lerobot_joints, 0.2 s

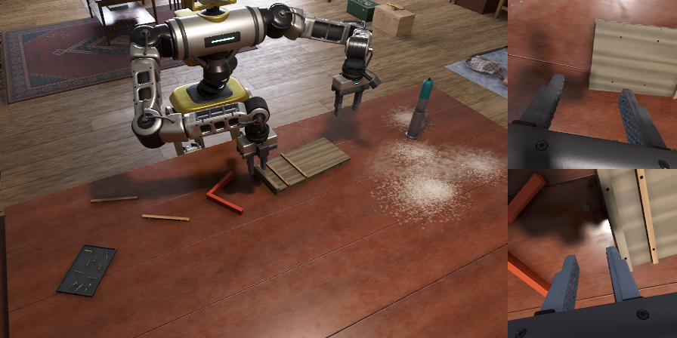R joints 65 18 -75 97 69 -98 -107, 401 -22 88, -4 2 -100, -3 100 2, 31. L joints 47 70 -38 120 83 -106 43, 360 320 178, 0 0 -100, 0 -100 0, 60. Torso joints 385. Base. Camera 1241 -427 880, -69 32 -65, 43 90 -1
{"right_j1.pos": 64.8, "right_j2.pos": 18.0, "right_j3.pos": -75.3, "right_j4.pos": 97.3, "right_j5.pos": 69.3, "right_j6.pos": -98.4, "right_j7.pos": -107.3, "right_grip.pos": 28, "left_j1.pos": 46.7, "left_j2.pos": 69.6, "left_j3.pos": -38.1, "left_j4.pos": 120.5, "left_j5.pos": 83.2, "left_j6.pos": -105.8, "left_j7.pos": 43.4, "left_grip.pos": 54, "t1.pos": 385.1, "forward.pos": 0.0, "left.pos": 0.0, "turn_left.pos": 0.0}

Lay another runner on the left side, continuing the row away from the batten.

{"right_j1.pos": 63.4, "right_j2.pos": 26.3, "right_j3.pos": -73.2, "right_j4.pos": 101.1, "right_j5.pos": 71.4, "right_j6.pos": -98.2, "right_j7.pos": -108.8, "right_grip.pos": 64, "left_j1.pos": 46.7, "left_j2.pos": 69.6, "left_j3.pos": -38.1, "left_j4.pos": 120.5, "left_j5.pos": 83.2, "left_j6.pos": -105.9, "left_j7.pos": 43.4, "left_grip.pos": 54, "t1.pos": 385.0, "forward.pos": -0.2, "left.pos": 0.0, "turn_left.pos": 0.0}
